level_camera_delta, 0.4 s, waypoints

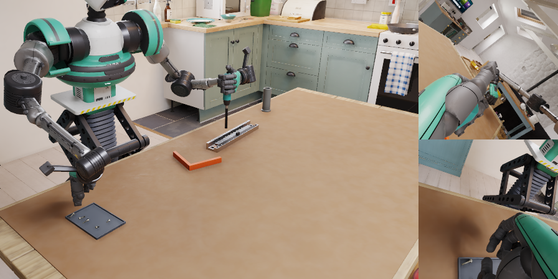R -365 605 931, -21 98 6, -39 -14 91, 1, tips 18 35 106, 19 59 108, 7 43 74, -10 40 66, -22 39 59. L 16 390 1442, -95 -4 -31, -31 2 95, 0, tips 65 -96 79, 22 -46 82, 5 -44 82, -12 -37 78, -29 -51 78. Base. Camera 658, 0 41 91, 100 -1 0

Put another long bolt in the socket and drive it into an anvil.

R503501497498534504500t499501500i499499500m500500500r500501499l500500500 L500499500500500499500t500500500i500499498m500500497r500499496l500500499
